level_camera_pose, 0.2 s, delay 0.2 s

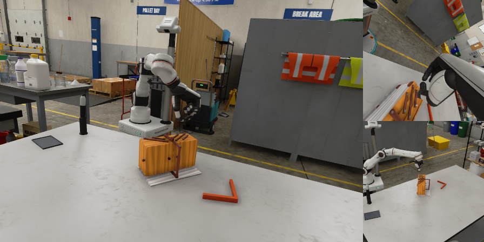R 49 296 945, 18 97 -18, 70 1 71, 0, tips 25 53 155, 26 81 156, 9 62 105, -14 57 94, -30 56 84. Base. Camera 503, 3 30 95, 100 -10 0
R512574486518597482570501571000t500500500i500500500m500500500r500500500l500500500 B500500500

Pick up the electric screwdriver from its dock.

R511573488517597482570500572000l500499499
